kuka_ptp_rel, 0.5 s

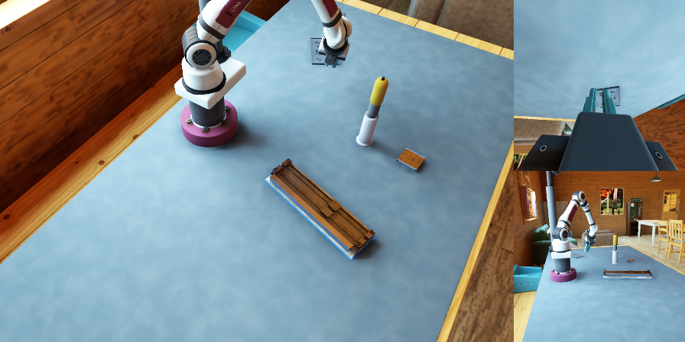R joints -44 35 115 53 38 56, 211 371 83, -20 49 -85, -96 -25 8, 11. Camera 606 -670 946, -33 51 -80, 84 55 0

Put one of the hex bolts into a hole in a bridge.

PTP_REL {A1 -7.67, A2 8.19, A3 -7.61, A4 3.84, A5 1.00, A6 -10.51}
